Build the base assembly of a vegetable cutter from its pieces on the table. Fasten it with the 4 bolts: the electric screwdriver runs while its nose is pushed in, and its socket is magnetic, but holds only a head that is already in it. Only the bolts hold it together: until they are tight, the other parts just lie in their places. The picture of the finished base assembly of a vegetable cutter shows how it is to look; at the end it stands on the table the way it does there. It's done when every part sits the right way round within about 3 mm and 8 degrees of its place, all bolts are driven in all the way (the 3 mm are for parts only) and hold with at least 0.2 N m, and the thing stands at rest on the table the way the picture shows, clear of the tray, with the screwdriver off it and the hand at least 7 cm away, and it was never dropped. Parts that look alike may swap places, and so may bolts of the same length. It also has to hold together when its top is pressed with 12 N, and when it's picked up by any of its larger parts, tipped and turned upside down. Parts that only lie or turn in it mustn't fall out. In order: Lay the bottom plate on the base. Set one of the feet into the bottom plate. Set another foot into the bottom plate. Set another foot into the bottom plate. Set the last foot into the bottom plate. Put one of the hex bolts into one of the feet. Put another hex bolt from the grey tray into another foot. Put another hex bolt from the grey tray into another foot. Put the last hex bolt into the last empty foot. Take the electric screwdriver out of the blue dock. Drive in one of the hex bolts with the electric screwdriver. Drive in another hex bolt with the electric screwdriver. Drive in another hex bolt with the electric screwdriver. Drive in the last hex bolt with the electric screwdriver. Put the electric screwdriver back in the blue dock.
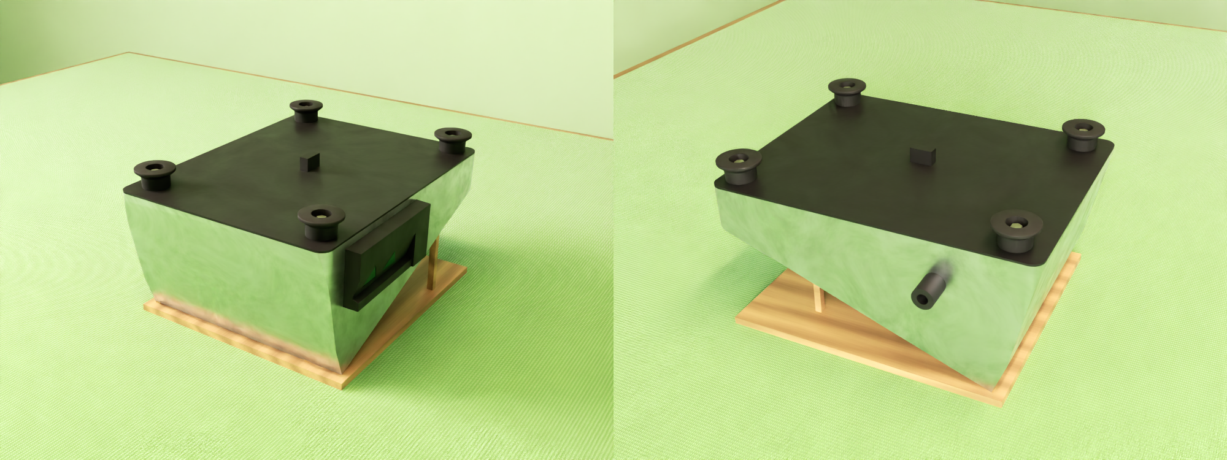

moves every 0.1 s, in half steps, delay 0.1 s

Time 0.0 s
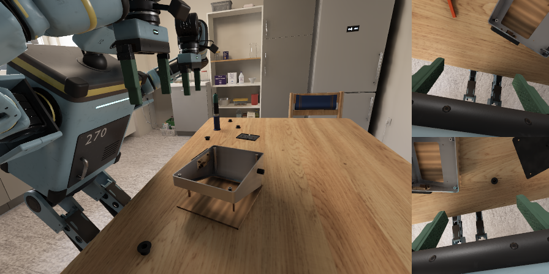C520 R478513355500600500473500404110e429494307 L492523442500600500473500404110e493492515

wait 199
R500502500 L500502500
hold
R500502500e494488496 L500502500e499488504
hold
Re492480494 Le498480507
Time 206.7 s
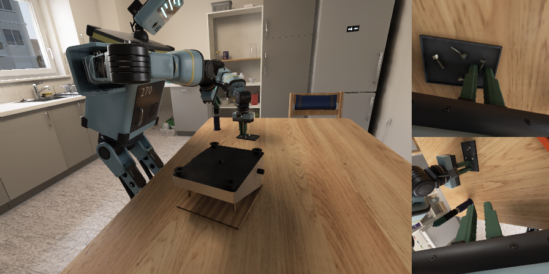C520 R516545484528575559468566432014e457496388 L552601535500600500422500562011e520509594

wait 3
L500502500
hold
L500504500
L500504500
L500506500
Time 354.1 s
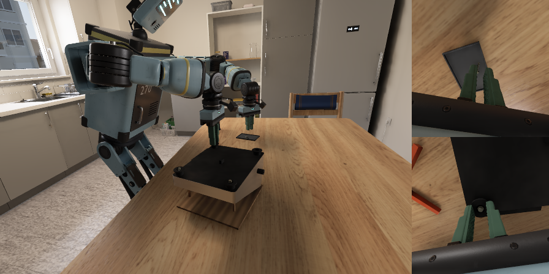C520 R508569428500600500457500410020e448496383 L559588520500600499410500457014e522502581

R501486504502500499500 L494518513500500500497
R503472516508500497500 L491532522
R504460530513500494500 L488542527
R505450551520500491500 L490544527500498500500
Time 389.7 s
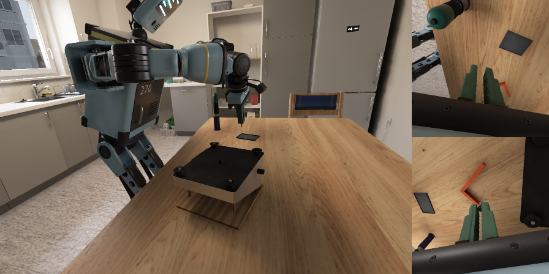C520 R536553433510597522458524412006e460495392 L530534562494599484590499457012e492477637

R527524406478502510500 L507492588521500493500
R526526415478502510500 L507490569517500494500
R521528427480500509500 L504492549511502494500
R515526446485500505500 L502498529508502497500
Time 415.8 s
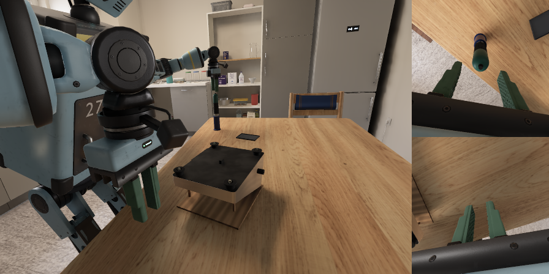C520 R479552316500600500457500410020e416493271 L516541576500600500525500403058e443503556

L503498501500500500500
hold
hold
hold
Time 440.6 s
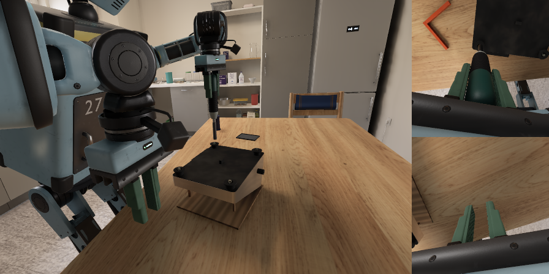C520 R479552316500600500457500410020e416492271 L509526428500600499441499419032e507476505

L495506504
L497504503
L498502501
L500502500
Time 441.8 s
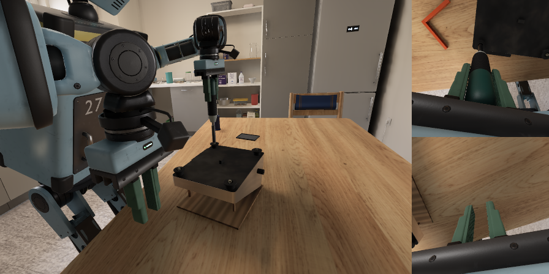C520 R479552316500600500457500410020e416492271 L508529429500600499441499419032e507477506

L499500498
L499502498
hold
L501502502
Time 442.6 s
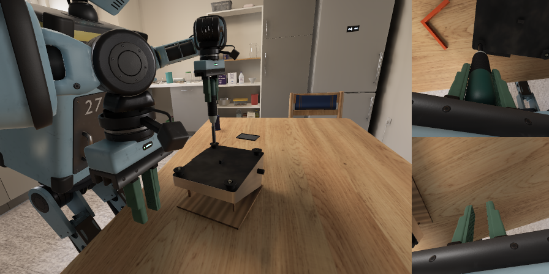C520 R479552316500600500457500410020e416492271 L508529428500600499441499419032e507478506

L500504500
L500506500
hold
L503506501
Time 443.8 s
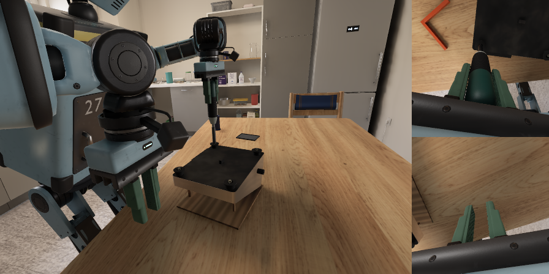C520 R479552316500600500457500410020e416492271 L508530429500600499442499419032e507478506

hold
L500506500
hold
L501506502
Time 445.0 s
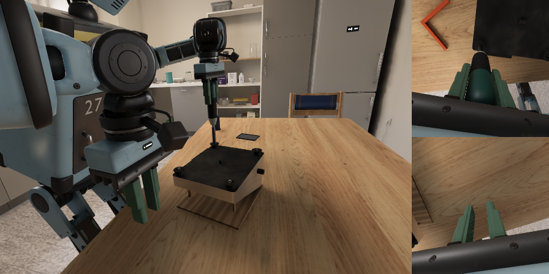C520 R479552316500600500457500410020e416492271 L508531428500600500442500419032e508479506

L500506500
hold
hold
L501508502
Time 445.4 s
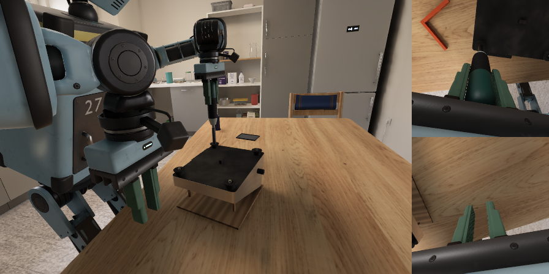C520 R479552316500600500457500410020e416492271 L508531428500600500442500419032e508479506

hold
hold
L500506500
hold
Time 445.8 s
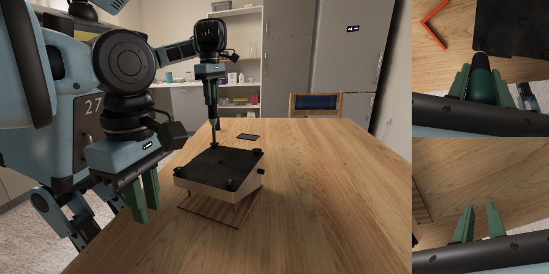C520 R479552316500600500457500410020e416492271 L508532429500600499442499419032e508479506

L500508500
hold
hold
hold
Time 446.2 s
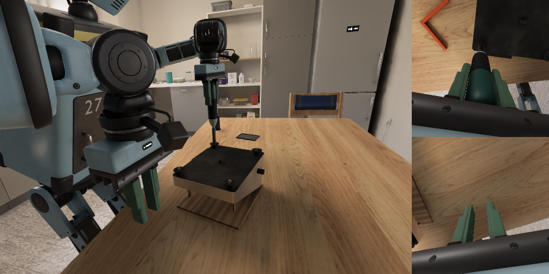C520 R479552316500600500457500410020e416492271 L508532429500600500442500419032e508479506

hold
L498508501
hold
hold
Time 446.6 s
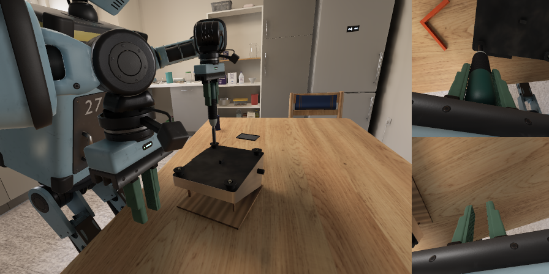C520 R479552316500600500457500410020e416492271 L508532428500600500442500419032e508479506

hold
L500508500
hold
hold
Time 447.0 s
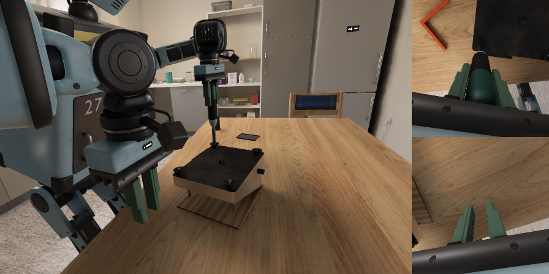C520 R479552316500600500457500410020e416492271 L508532428500600500442500419032e508479506

hold
L498508501
hold
hold
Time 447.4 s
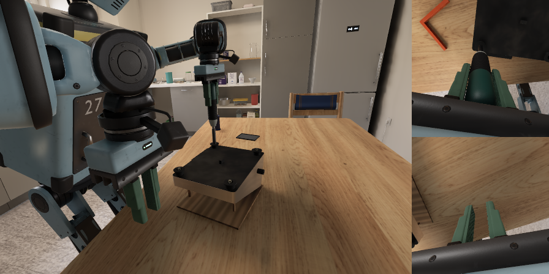C520 R479552316500600500457500410020e416492271 L508533428500600500442500419032e508479506

L500508500
hold
hold
hold
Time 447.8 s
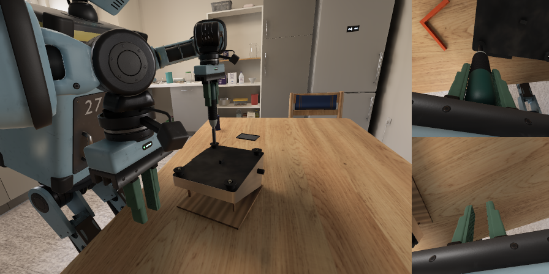C520 R479552316500600500457500410020e416492271 L508533428500600500442500419032e508479506

hold
hold
hold
hold
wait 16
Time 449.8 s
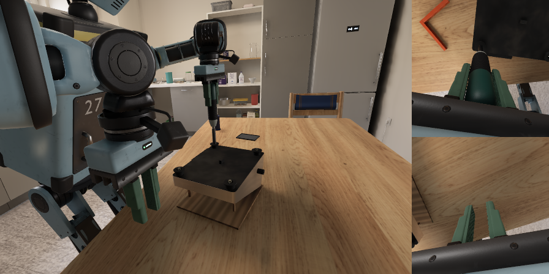C520 R479552316500600500457500410020e416492271 L508533428500600500442500419032e508479506

hold
hold
hold
hold
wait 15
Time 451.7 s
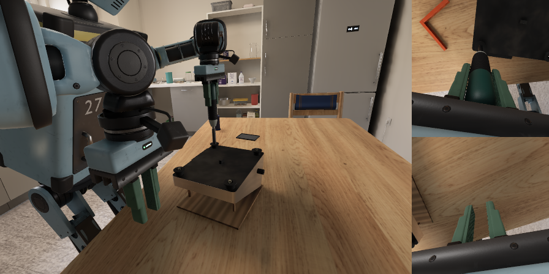C520 R479552316500600500457500410020e416492271 L508533428500600500442500419032e508479506

hold
hold
hold
hold
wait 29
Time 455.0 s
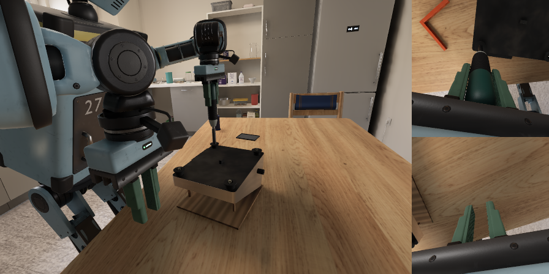C520 R479552316500600500457500410020e416492271 L508533428500600500442500419032e508479506

hold
L501504502
L499500503
L498492501
L497484499
L497474497
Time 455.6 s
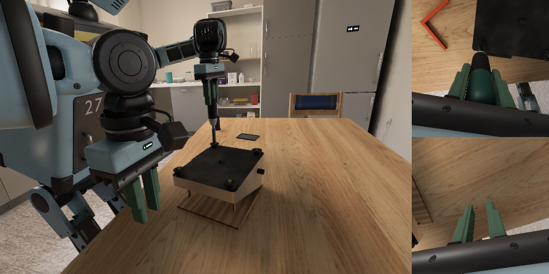C520 R479552316500600500457500410020e416492271 L508531428500600500442500419032e508479506

L492458488e500472487
L485456476
L477458457
L469458441
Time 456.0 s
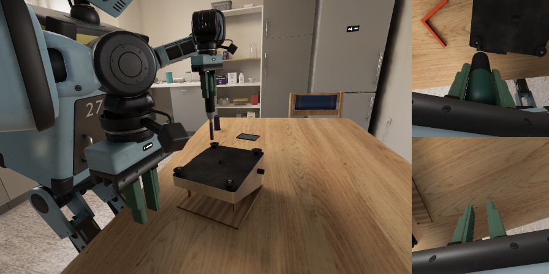C520 R479552316500600500457500410020e416493271 L506524425500600500441500419032e508475503

L460470427
L457478418e510470412
L453488413
L453496413
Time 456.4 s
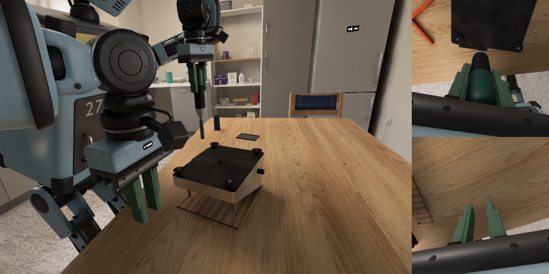C520 R479551316500600500457500410020e416492271 L496518406500600500441500419032e511467482

L453506415
L456510416e493490407
L459516423
L465518436
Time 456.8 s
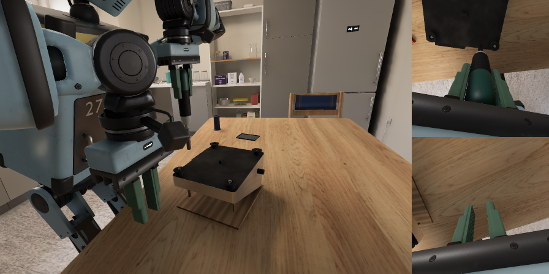C520 R479552316500600500457500410020e416493271 L486520389500600500441500419032e510466462

L475518453
L486516471
L495510487
L499504496
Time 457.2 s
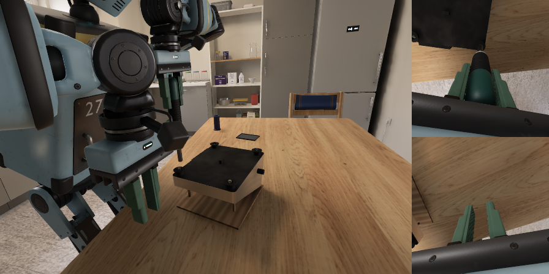C520 R479552316500600500457500410020e416493271 L482524381500600500441500419032e509467455

hold
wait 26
L498500501
L498502501
L497504503
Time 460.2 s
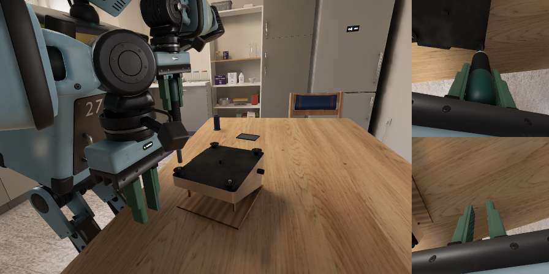C520 R479552316500600500457500410020e416493271 L482524381500600500441500419032e509467454

L495506504
L495508504
L495508504
L497506503
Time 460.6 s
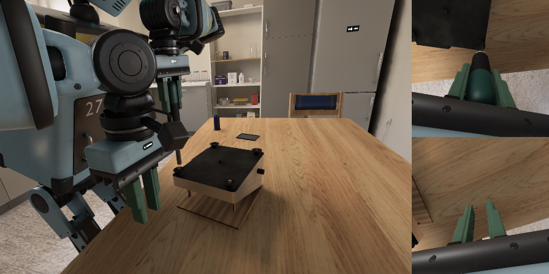C520 R479552316500600500457500410020e416493271 L482526382500600500441500419032e509468454

L497506503
L499506503
L498504501
L498502501
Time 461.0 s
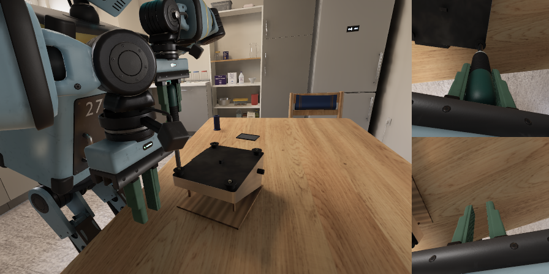C520 R479552316500600500457500410020e416493271 L481528383500600500441500419032e509469454

hold
L500500500
L500500500
L500500500
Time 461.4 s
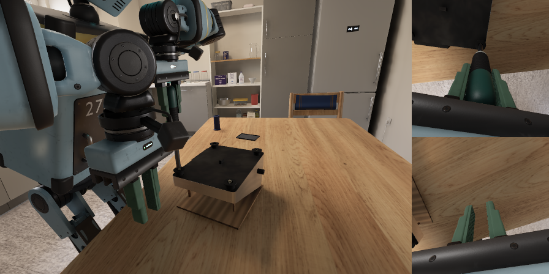C520 R479552316500600500457500410020e416493271 L481528383500600500441500419032e510469454

L500500500
L500500500
L500500500
L500500500
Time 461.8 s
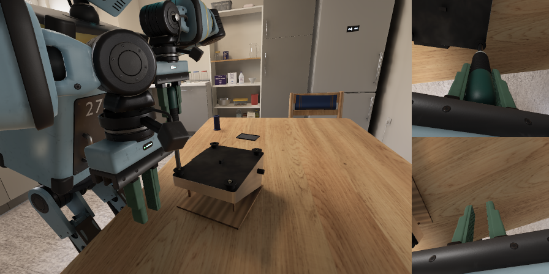C520 R479552316500600500457500410020e416493271 L481529383500600500441500419032e510470454

L500500500
L500500500
L500502500
hold
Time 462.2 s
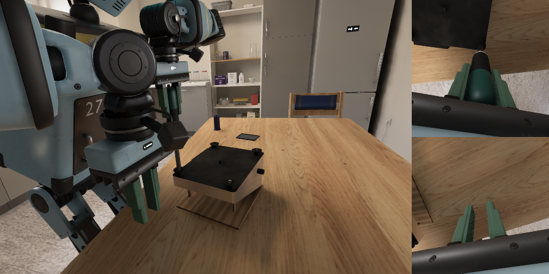C520 R479552316500600500457500410020e416493271 L481529383500600500441500419032e510470454

L500504500
hold
L500506500
hold
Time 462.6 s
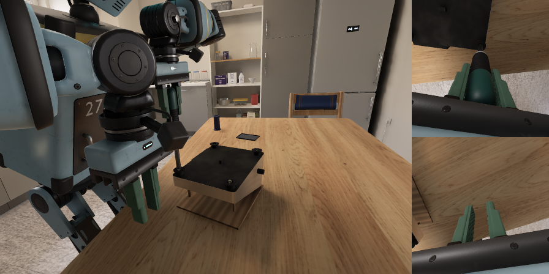C520 R479552316500600500457500410020e416493271 L481529383500600500441499419032e510470454

L499506498
hold
L500506500
hold
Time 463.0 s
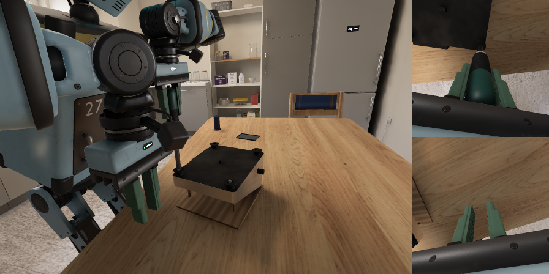C520 R479552316500600500457500410020e416493271 L481530382500600500441500419032e510470454

L501506502
hold
L501504502
hold
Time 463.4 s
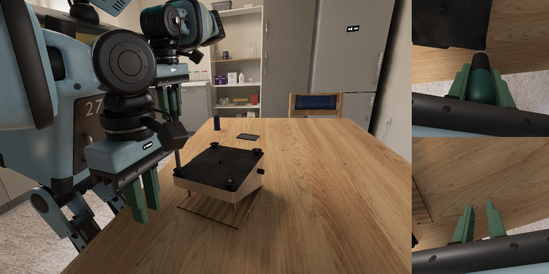C520 R479552316500600500457500410020e416493271 L481530383500600500441499419032e510470454

L498506501e497494499
hold
L498506501
hold
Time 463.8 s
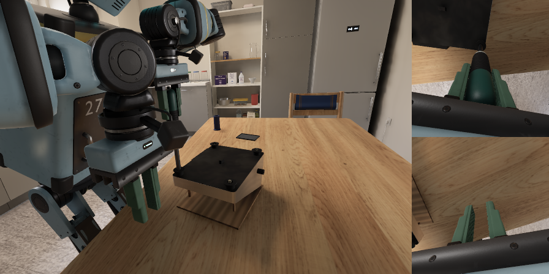C520 R479552316500600500457500410020e416492271 L481530383500600500441500419032e509469454

L500506500
hold
L500506500
L500506500
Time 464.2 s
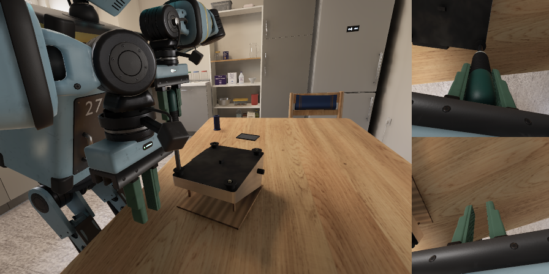C520 R479552316500600500457500410020e416492271 L481531383500600500441500419032e509469454

hold
L500506500
L500508500
hold
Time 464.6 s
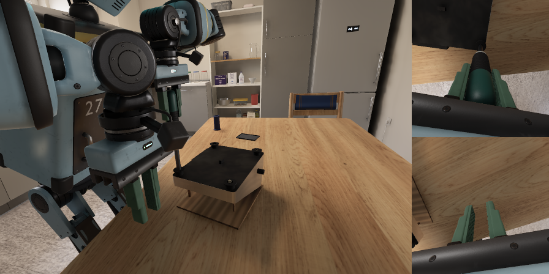C520 R479552316500600500457500410020e416492271 L481531383500600500441500419032e510470454

hold
L500506500
hold
hold
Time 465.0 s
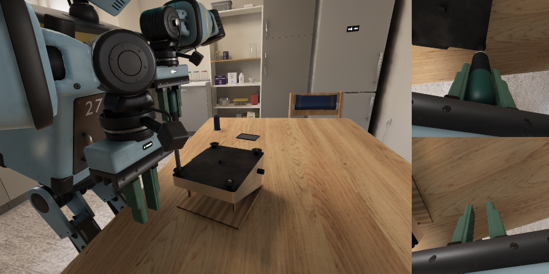C520 R479552316500600500457500410020e416492271 L481531383500600500441500419032e510470454

L500508500
hold
hold
hold
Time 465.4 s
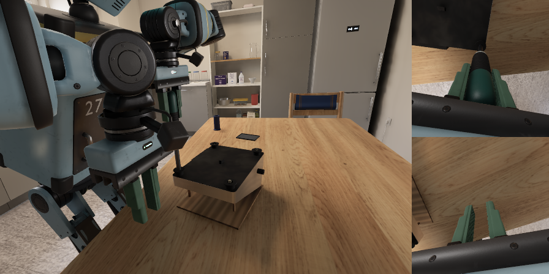C520 R479552316500600500457500410020e416492271 L481531383500600500442500419032e510470454

hold
L500508500
hold
hold
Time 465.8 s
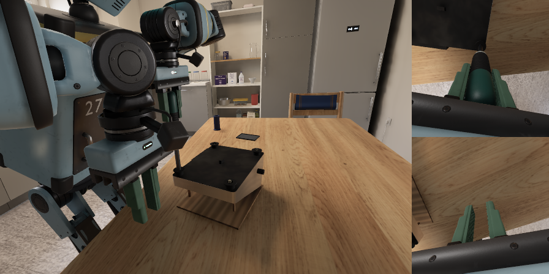C520 R479552316500600500457500410020e416492271 L481532383500600500442500419032e510470454

hold
L500508500
hold
hold
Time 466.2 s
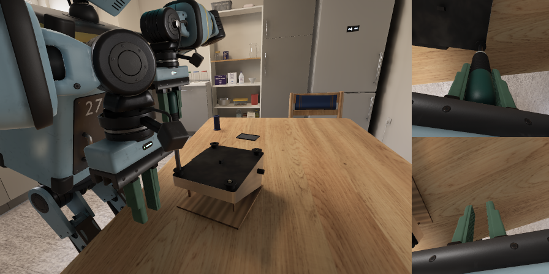C520 R479552316500600500457500410020e416492271 L481532383500600500442500419032e510470454

L500508500
hold
hold
hold
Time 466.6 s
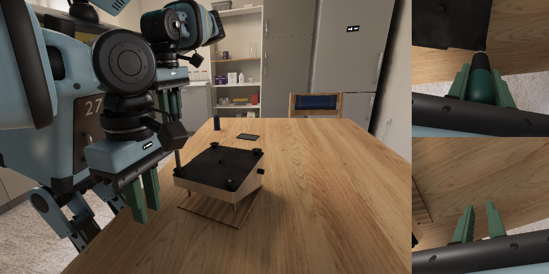C520 R479552316500600500457500410020e416492271 L481532383500600500442500419032e510470454

L500508500
hold
L500508500
hold
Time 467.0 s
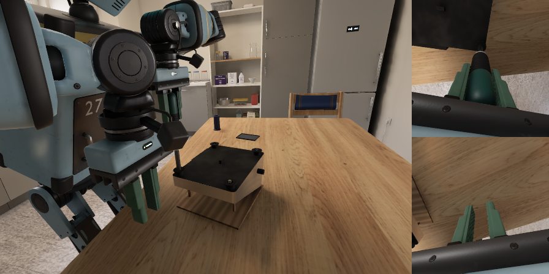C520 R479552316500600500457500410020e416492271 L481532383500600500442500419032e510471454

L500508500
hold
L500508500
hold
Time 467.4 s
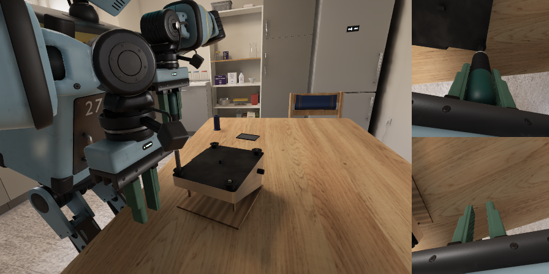C520 R479552316500600500457500410020e416492271 L481533383500600500442500418032e510471454

L500508500
hold
L500508500
hold
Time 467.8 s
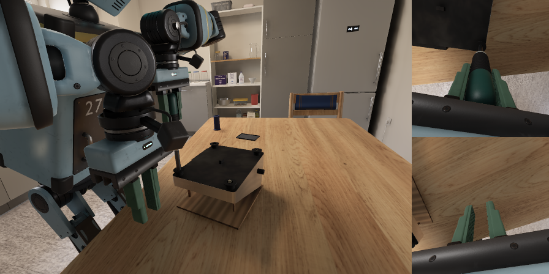C520 R479552316500600500457500410020e416492271 L481533383500600500442500419032e510471454

hold
hold
hold
hold
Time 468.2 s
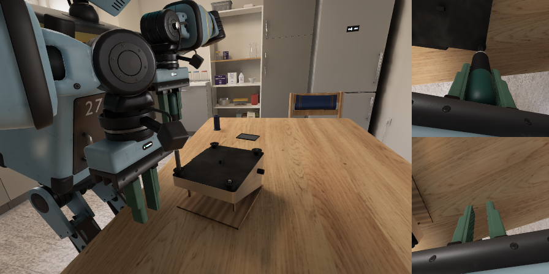C520 R479552316500600500457500410020e416492271 L481533383500600500442500419032e510471454

hold
hold
hold
hold
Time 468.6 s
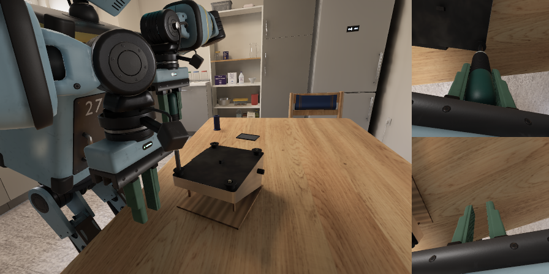C520 R479552316500600500457500410020e416492271 L481533383500600500442500419032e510471454

hold
hold
hold
hold
hold
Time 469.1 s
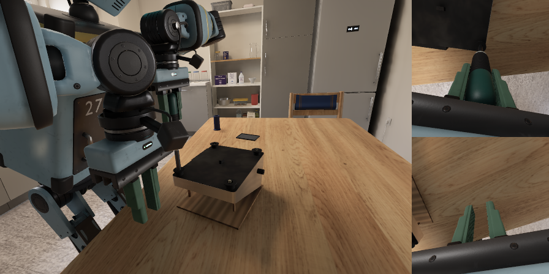C520 R479552316500600500457500410020e416492271 L481533383500600500442500419032e510471454

hold
hold
hold
hold
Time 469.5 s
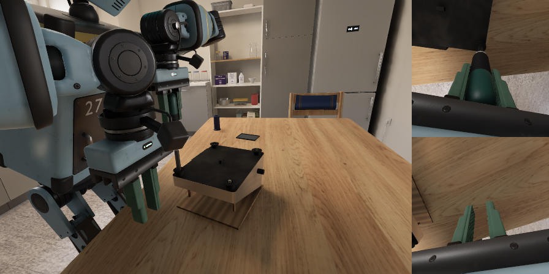C520 R479552316500600500457500410020e416492271 L481533383500600500442500419032e510471454

hold
hold
hold
hold
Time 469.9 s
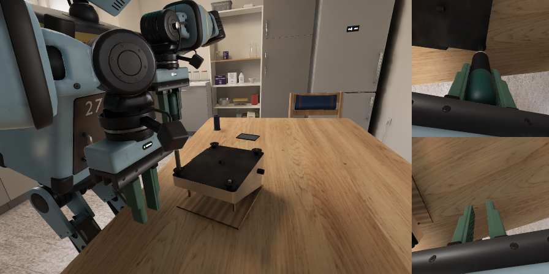C520 R479552316500600500457500410020e416492271 L481533383500600500442500419032e510471454

hold
hold
hold
hold
